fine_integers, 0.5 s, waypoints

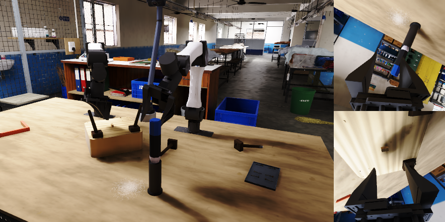R 371 -11 892, 28 2 -96, 56 80 18, 74. L 483 270 948, 81 -11 -58, -5 96 -26, 62. Camera 1135 604 1220, -88 -37 -30, -39 92 2
37103,-1095,89192,8926,27267,1540,7423,48315,27001,94753,-2088,21863,-2636,6228

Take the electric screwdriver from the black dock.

37105,-1105,89192,8929,27267,1540,7423,52827,32915,93905,-676,20314,386,6228
